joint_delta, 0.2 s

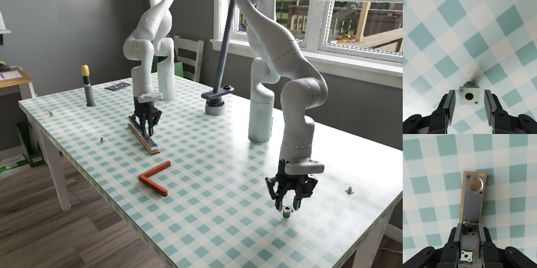R joints 58 47 21 84 -21 50 53, 440 80 826, 1 4 -100, 99 -11 1, 18. L joints -27 45 35 101 -35 45 24, 375 686 807, 0 0 -100, 81 -59 0, 39. Camera 980 1032 1339, -59 -68 -44, -76 65 -1

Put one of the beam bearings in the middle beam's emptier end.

R512519512461518543480482 L500500500500500501500500
